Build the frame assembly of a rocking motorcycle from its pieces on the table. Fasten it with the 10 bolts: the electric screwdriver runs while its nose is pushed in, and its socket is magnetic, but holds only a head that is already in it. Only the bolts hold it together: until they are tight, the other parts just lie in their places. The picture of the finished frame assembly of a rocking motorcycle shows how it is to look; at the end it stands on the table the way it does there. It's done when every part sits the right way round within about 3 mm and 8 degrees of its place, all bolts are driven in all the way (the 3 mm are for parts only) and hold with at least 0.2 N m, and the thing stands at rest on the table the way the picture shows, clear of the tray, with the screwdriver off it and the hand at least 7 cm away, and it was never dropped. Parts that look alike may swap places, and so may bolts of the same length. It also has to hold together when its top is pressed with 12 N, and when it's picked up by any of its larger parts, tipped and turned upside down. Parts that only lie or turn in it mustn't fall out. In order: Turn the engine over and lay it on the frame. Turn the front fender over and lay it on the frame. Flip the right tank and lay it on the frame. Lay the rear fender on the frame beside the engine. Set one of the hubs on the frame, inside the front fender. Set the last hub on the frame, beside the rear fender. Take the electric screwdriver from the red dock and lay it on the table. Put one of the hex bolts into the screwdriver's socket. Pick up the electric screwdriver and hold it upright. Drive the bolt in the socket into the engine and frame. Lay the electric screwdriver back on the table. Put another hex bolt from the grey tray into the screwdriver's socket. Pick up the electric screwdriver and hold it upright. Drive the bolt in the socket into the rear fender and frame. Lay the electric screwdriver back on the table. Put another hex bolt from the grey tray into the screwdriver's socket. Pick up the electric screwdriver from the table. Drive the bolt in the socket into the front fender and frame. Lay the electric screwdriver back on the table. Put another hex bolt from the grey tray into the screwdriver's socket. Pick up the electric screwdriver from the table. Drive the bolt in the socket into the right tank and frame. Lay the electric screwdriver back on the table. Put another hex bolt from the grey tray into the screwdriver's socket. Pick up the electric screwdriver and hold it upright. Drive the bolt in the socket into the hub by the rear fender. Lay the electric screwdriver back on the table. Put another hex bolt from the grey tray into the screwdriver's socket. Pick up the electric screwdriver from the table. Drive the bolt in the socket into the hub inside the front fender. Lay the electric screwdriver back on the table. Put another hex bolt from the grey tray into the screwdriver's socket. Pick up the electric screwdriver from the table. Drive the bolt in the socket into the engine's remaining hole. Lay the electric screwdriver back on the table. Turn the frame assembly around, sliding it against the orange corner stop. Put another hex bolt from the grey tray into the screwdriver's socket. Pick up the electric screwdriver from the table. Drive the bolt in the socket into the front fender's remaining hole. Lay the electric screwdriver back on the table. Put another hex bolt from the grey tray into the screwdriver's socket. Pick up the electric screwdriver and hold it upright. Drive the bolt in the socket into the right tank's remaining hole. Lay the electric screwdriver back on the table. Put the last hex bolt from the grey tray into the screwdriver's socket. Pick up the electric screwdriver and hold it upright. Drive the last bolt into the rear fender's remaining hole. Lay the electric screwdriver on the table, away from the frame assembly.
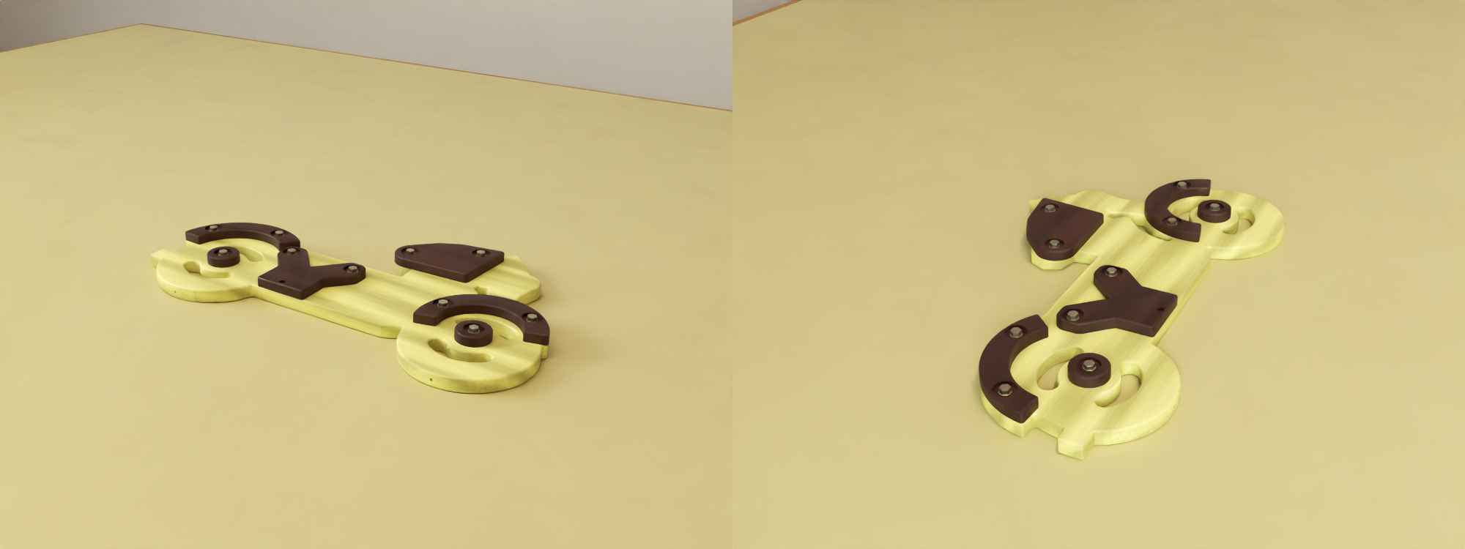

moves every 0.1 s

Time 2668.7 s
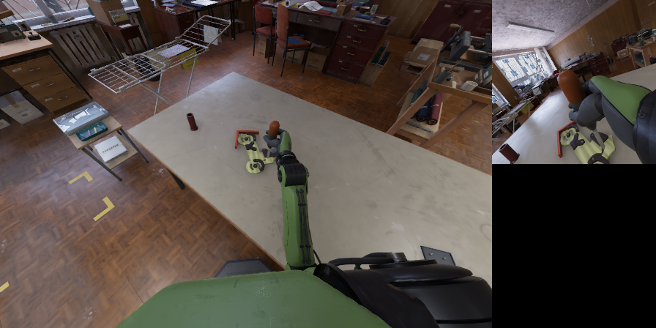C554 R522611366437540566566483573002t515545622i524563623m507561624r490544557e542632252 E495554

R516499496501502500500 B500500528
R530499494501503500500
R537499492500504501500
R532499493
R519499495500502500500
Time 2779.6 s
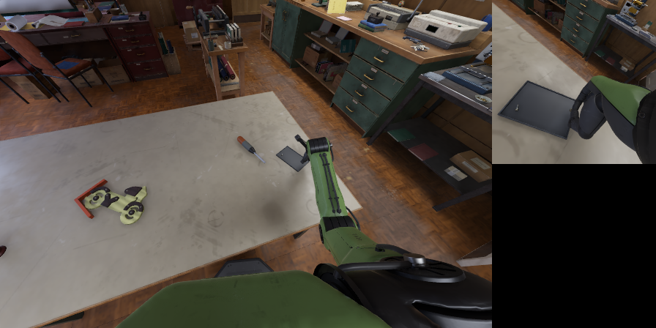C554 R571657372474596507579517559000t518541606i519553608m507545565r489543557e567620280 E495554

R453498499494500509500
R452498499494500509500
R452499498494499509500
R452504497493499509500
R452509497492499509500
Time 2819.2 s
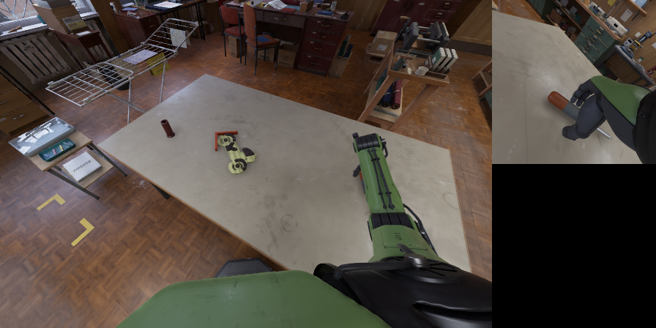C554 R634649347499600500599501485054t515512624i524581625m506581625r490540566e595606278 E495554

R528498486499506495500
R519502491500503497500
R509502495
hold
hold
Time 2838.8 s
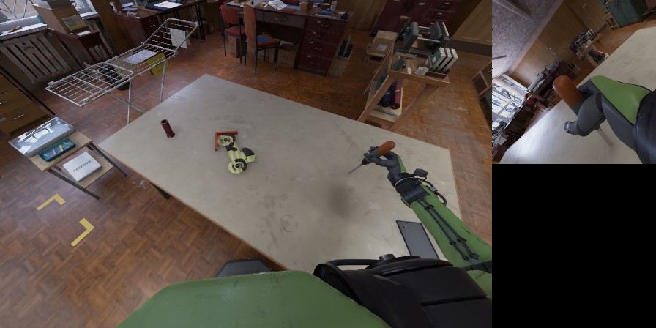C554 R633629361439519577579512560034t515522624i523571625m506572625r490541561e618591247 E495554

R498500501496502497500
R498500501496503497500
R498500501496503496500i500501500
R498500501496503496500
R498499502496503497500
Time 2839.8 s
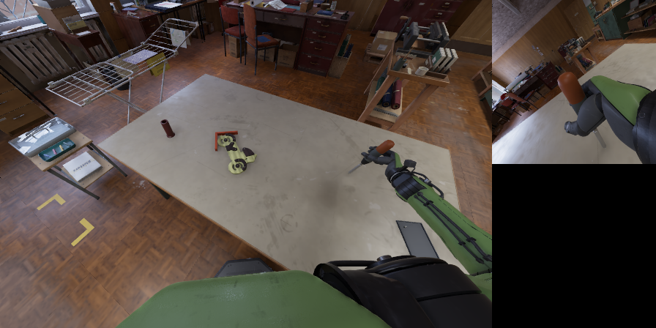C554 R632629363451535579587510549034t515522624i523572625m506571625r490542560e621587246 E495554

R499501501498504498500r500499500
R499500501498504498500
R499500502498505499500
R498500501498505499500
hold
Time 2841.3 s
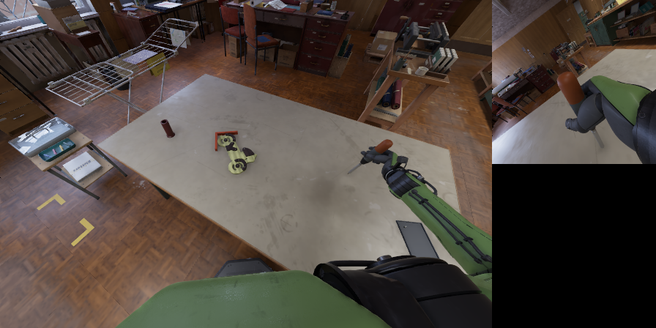C554 R631630363459540582591509541025t515529624i523572625m506567626r490540566e620587246 E495554

Rt500504500
hold
Rt500503500
Rt500504500
Rt500504500
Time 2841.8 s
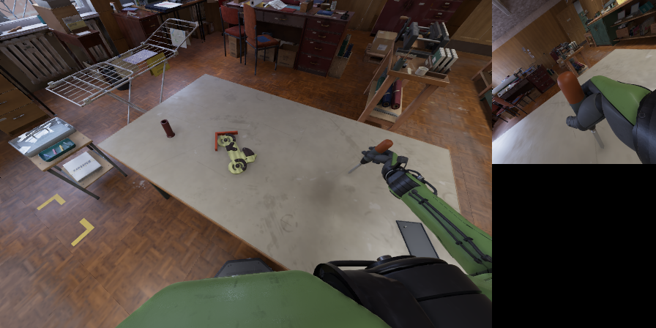C554 R632630363459540582591509541021t515534624i523572625m506568626r490540566e620587246 E495554

hold
Rt500504500
Rt500504500
hold
Rt500504500
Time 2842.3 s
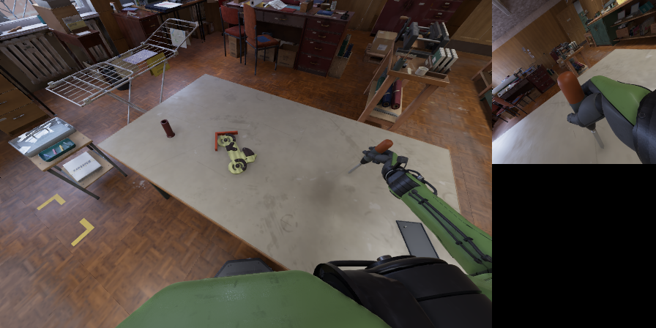C554 R631630363459540582591509541015t515540624i523572625m506568626r490540566e620587246 E495554

Rt500501500m500498499
Rt500507497i500496499m500494498r500500499
Rt502517492i499490498m499489496r500500497
Rt503526487i499486497m499485494
R500496500t503523488r500500497
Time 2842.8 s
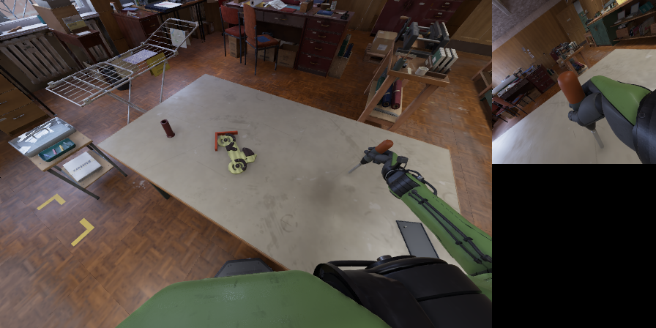C554 R632630363459540582591509541005t516545622i523565624m506564625r490541564e620587246 E495554

R499493500500499500500t502521489i499493498r500500497
R499489499500497500500
R500487499500496500500t500520490r500500497
R500490499500497500500r500500497
Rr500501497
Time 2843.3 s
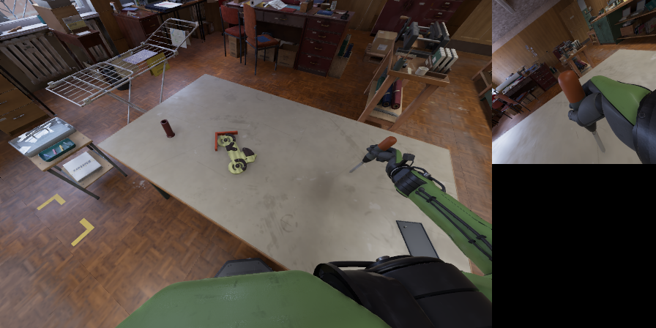C554 R631626363455540580589510545002t517546622i522564623m506562624r490542560e623582246 E495554

hold
Rr500501498
Rr500500498
Rr500500498
Rt500520491m500491496
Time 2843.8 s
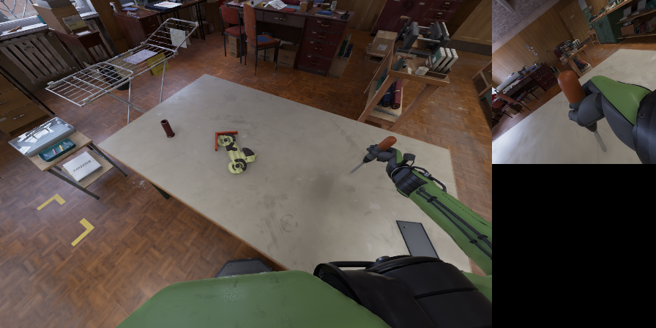C554 R631626363455540580589510545002t517546622i522564623m506561624r490544559e623582246 E495554

hold
hold
Rt500520490
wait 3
Rt500519491i500493499
hold
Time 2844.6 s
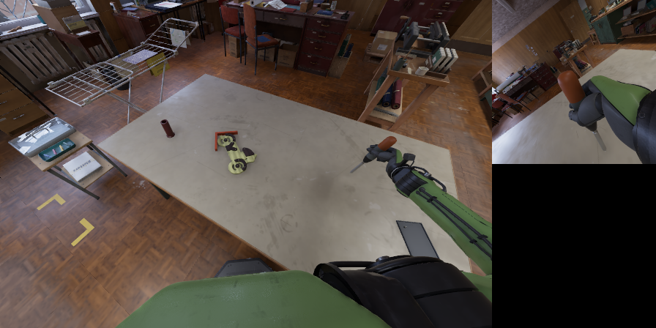C554 R631626363455540580589510545002t516546622i522564623m507561624r490545558e623582246 E495554

hold
hold
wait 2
Rt499519491
hold
hold
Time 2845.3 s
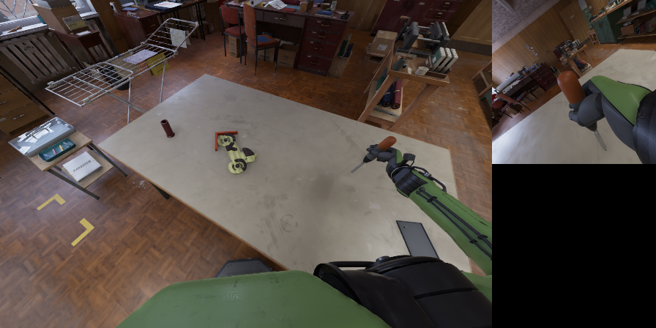C554 R631626363455540580589510545002t516546622i523564624m507561624r490545558e623582246 E495554

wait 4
Rm499491496
Rt500519491
hold
Ri500493498
hold
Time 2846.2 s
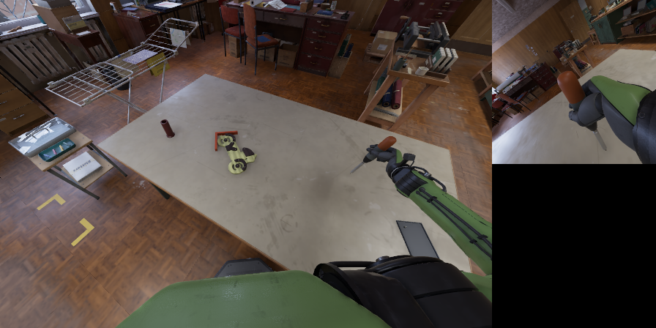C554 R631626363455540580589510545002t516546622i523564624m507561624r490545558e623582246 E495554

hold
hold
hold
hold
hold
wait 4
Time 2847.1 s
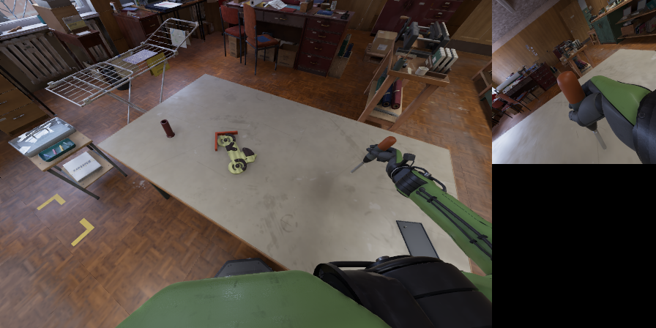C554 R631626363455540580589510545002t516546622i523563623m507561624r490545558e623582246 E495554

hold
hold
hold
hold
Rt499518492
hold
hold
Rt500519491
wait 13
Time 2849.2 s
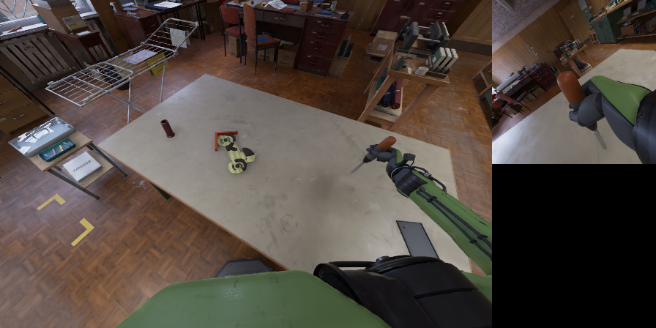C554 R631626363455540580589510545002t515545622i523563623m507561624r490545558e623582246 E495554

Rt500518492
hold
hold
hold
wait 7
R497495500500499498500
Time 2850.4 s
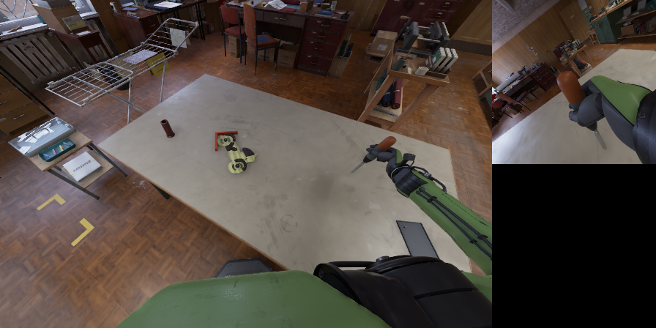C554 R631626363455540580589510545002t515545622i523563623m507561624r490545558e623582246 E495554

R491488502499496496500
R482483504499493494500
R470482504499490491500
R460485505500490490500
R452490505503491492500
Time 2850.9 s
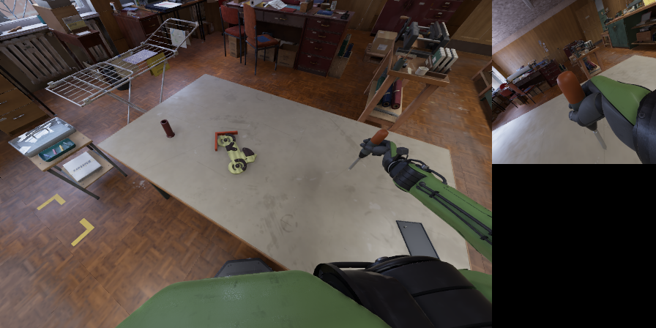C554 R620619365451546574583500556002t515545622i523563623m507561624r490545558e625577247 E495554

R449496505505493494500
R447499505506495496500
R447499507506497498500t501518492
R447499509506498499500m499491495
R448499510506498500500
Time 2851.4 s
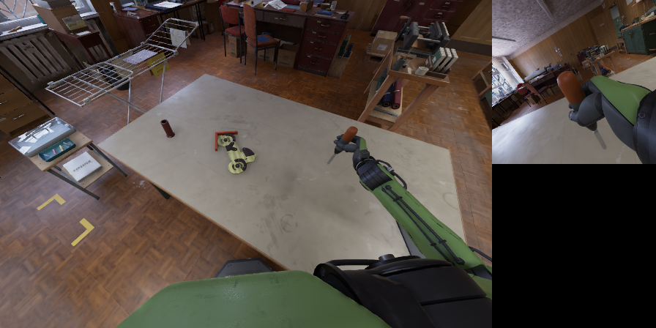C554 R593619368448542574578489561002t515545622i523563623m507561624r490545558e613599246 E495554

R448498511505498500500
R448495512504498500500r500499499
R449492512504498500500
R452489510503498499500m499491496
R460488508502498498500t500518492r500499499
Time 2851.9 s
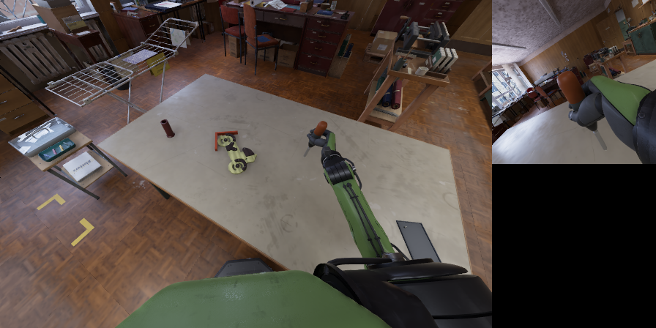C554 R569617374446536576577484562002t516545622i523563623m506561623r490544558e588620253 E495554

R471489505502498499500
R486495501
hold
R500499498
hold
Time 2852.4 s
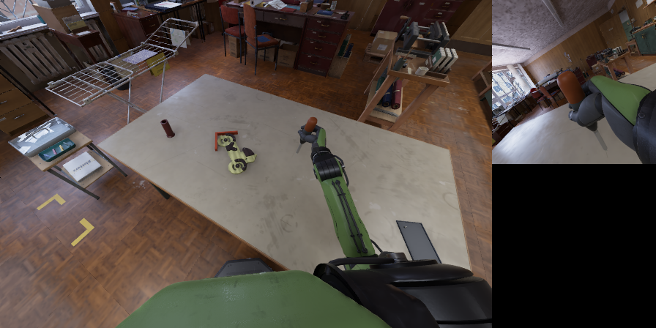C554 R559614376445535576575482563002t516545622i523563623m506561624r490544557e581624256 E495554

R499499499
hold
B500500501
R495500500500499499500 B500500511
R484500504 B500500528
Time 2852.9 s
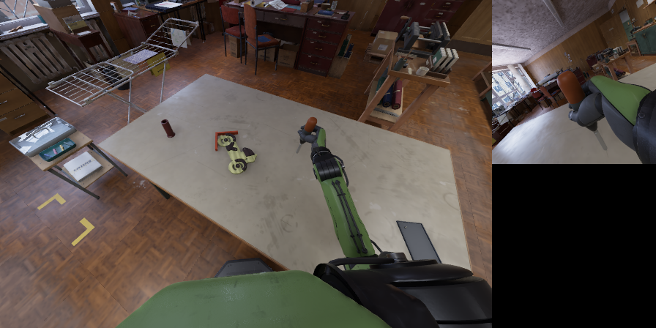C554 R558614376445535576575482563002t516545622i523563623m506561624r490544557e580624256 E495554

R470499508501498499500i499494498 B500500542
R466499510501497499500 B500500544
R479500505 B500500534
R505499497500500500500r500499499 B500500516
R527499490499502500500
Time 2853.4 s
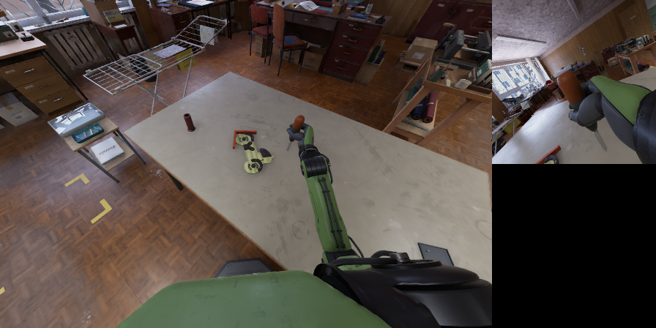C554 R549614379443535575574480565001t516545622i523563622m506561624r490544557e571627259 E495554

R533498488499502500500t499517492
R524499492499502500500
R511498497
hold
R500499500500500500500
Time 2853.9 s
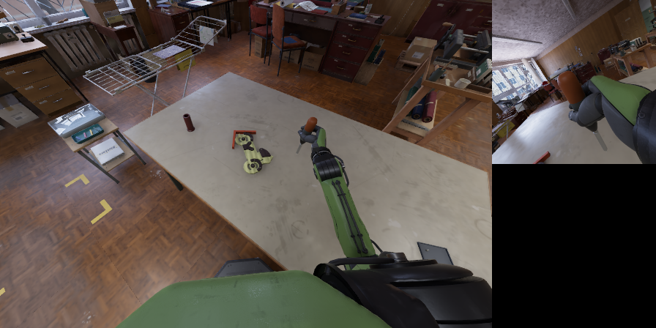C554 R559614376445536576575481563001t516545622i523562622m506560624r490544557e581624256 E495554

R500499499
hold
hold
hold
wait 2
Rt498517492
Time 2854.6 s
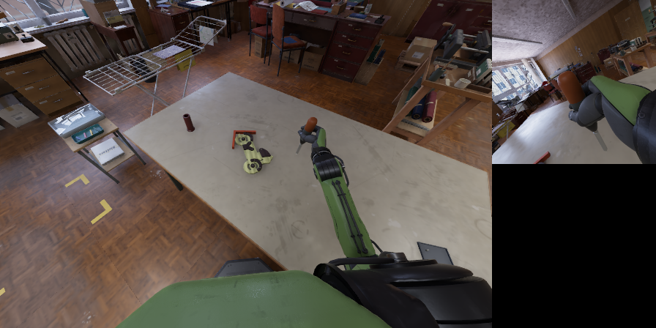C554 R559614376445535576575482563001t516545622i523562622m506560624r490544557e581624256 E495554

R495501503499500500500
R487504509498501500500
R476508516496500500500
R465510520495499499500
R456508521494497499500r500499499
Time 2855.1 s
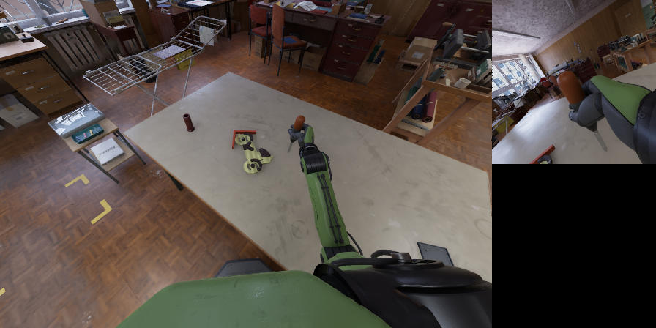C554 R550617382445539574575484564001t515545622i523562622m506560624r490544557e568627262 E495554

R452505519494496500500
R453504516495495500500
R457504513495495500500
R468507509496496499500
R482512504497497499500
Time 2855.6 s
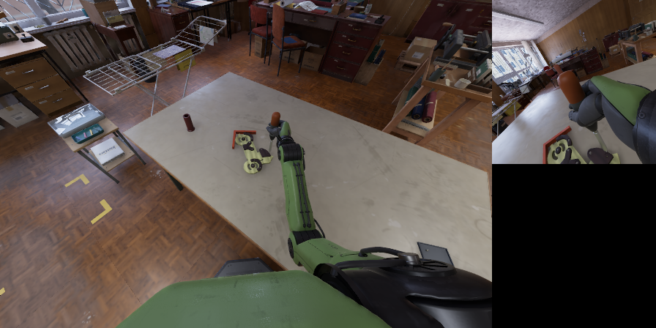C554 R527621390439546565569491571001t515545622i523562622m506560624r490544557e547627272 E495554

R494513500t498517493
hold
R500501499
Rt498518492i500495499
R500499500500500500500
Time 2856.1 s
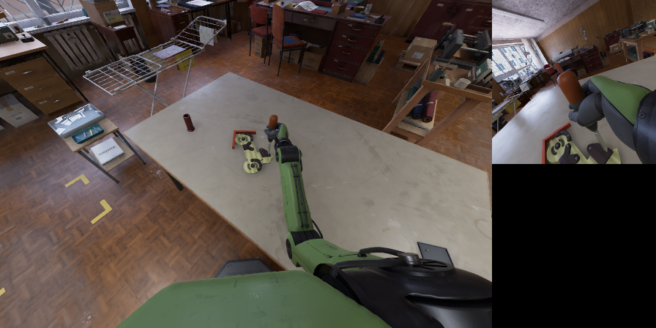C554 R526624390439546564569491572002t515545622i523562622m506560624r490544557e545627272 E495554

hold
hold
hold
hold
hold
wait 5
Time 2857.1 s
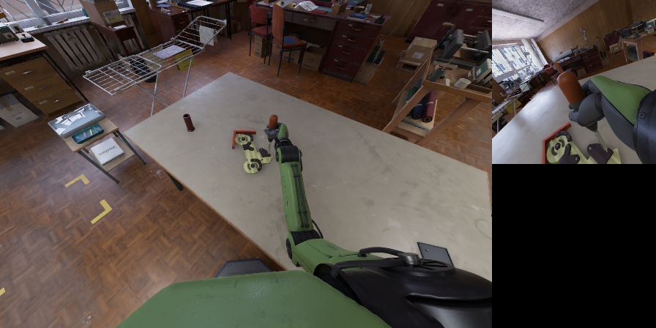C554 R526624390439546565569491572002t515545622i523562622m506560624r490544557e545627272 E495554

hold
hold
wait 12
Rm500491495
hold
hold
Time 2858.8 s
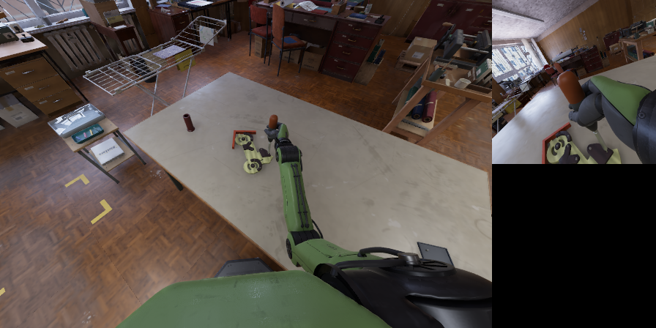C554 R526624390439546565569491572002t515545622i523562622m506560623r490544557e545627272 E495554

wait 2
Rm499492496
hold
R500500500
R500503501
R500504502
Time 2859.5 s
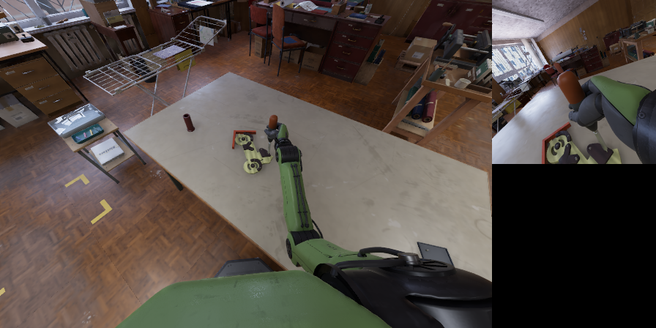C554 R526625390439546564569491572002t515545622i523562622m506560623r490544557e545627272 E495554

hold
hold
R500499499
hold
R500499499
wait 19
Ri499495499
hold
hold
hold
hold
hold
hold
hold
R500500500
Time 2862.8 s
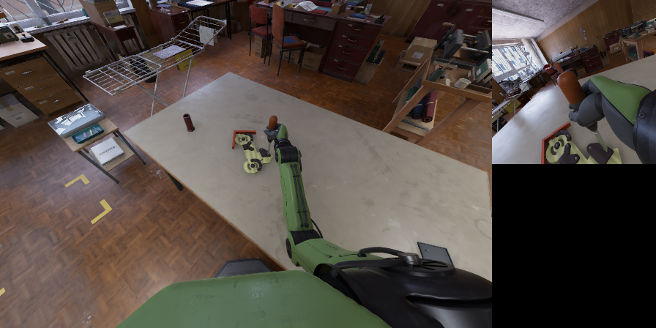C554 R526626391439546564569491572002t515545622i523563623m506560623r490544557e545627272 E495554

R500501500
R500502500
R500502499
hold
hold
hold
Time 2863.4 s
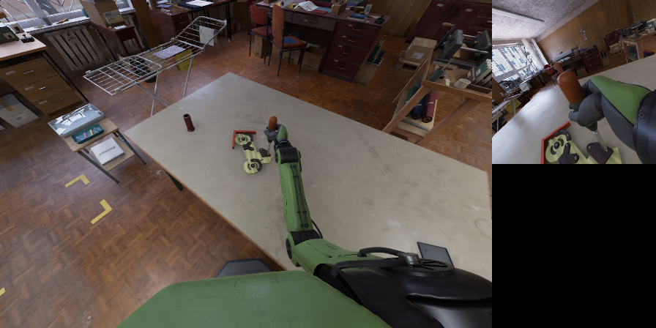C554 R526627391439546565569491572002t515545622i523563623m506560623r490544557e545627272 E495554

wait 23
R500500500t497518492
R500497501
R500496501
hold
Rt498518492
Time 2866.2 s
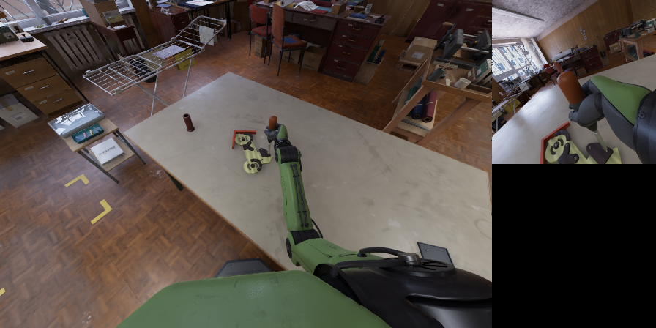C554 R526626391439546564569491572002t515545622i523563623m506560623r490544557e545627272 E495554

R500497498
R500498498
R500501499
R500501500
R500501500
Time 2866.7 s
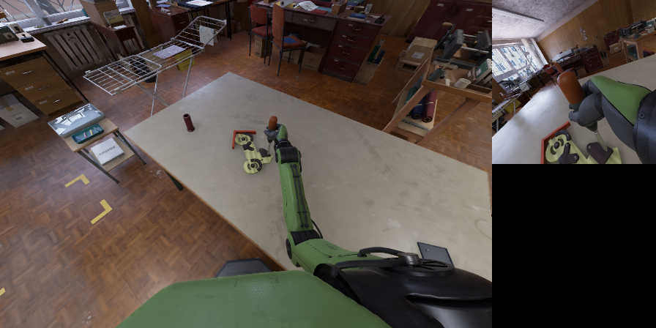C554 R526626391439546564569491572002t515545622i523563623m506560623r490544557e545627272 E495554

hold
hold
R500499499
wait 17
Ri500494498
hold
hold
Ri499495499
hold
hold
hold
hold
R500502500
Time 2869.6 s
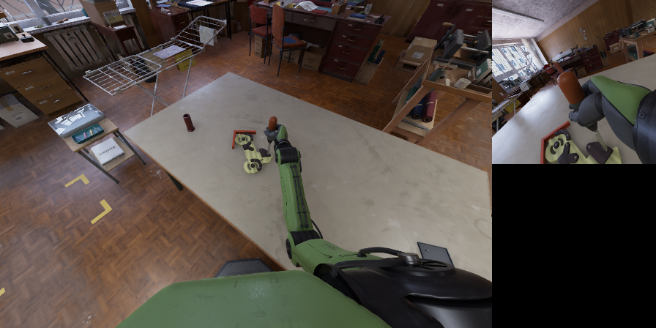C554 R526627391439546564569491572002t515545622i523562623m506560623r490544557e545628272 E495554

R500505500
R500506499
R500506499
R500508499r500499499
R500508500
